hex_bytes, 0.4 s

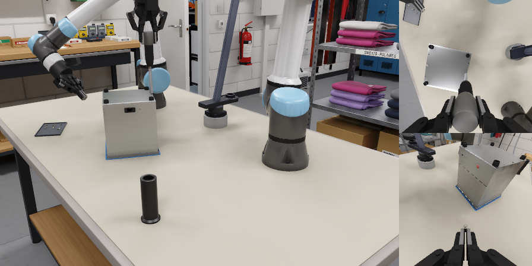R -467 366 1426, 66 66 -36, -36 -14 -92, 2. L -169 129 1258, 0 100 -1, 90 0 44, 34. Camera 1275, 0 35 94, 100 0 0

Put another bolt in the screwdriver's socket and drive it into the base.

A706E188E621B5BCC1FFF7FF80080C800800800B75
